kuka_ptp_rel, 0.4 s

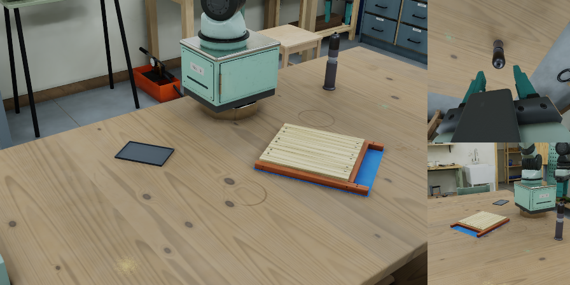R joints -35 40 60 112 137 -53 -3, 80 402 261, -1 2 -100, -87 -50 0, 58. Camera 1258 -960 778, -71 50 -50, 58 82 0

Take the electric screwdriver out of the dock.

PTP_REL {A1 -3.75, A2 3.98, A3 -4.84, A4 0.84, A5 -4.75, A6 3.37, A7 3.55}
